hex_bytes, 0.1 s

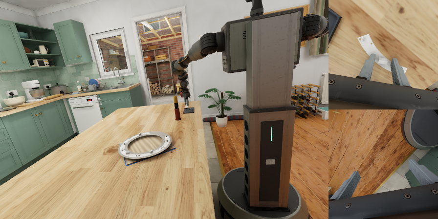R 912 296 1296, 0 100 0, -77 0 -63, 110. L 168 424 1562, 0 100 0, -26 0 97, 36. Base. Camera 440, -4 28 96, 99 15 0

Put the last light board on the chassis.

800800800800800800000800800800800800800FFF800800800
